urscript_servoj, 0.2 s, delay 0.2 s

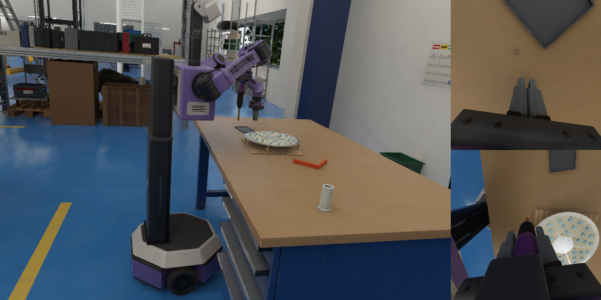R joints 127 0 81 89 -22 -94 15, 356 132 283, -4 9 -100, 99 12 -3, 35. L joints 118 40 23 69 -30 -67 62, 592 430 59, 4 2 -100, -63 78 -1, 6. Torso joints 685. Base. Camera -311 -1701 523, 30 91 -29, 95 -29 8
servoj([2.2124, -0.0024, 1.4178, 1.5502, -0.3787, -1.6472, 0.2635]) # right
rq_move(159) # right
servoj([2.0537, 0.6906, 0.4091, 1.1982, -0.5294, -1.1695, 1.0766]) # left
rq_move(239) # left
set_torso([0.685])
set_base([0.000, 0.000, 0.0000])

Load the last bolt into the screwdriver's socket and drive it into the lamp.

servoj([2.2133, -0.0030, 1.4181, 1.5497, -0.3776, -1.6485, 0.2643]) # right
rq_move(255) # right
servoj([2.0768, 0.5562, 0.2695, 1.2998, -0.4903, -1.0058, 1.6138]) # left
rq_move(233) # left
set_base([0.000, 0.000, -0.0001])
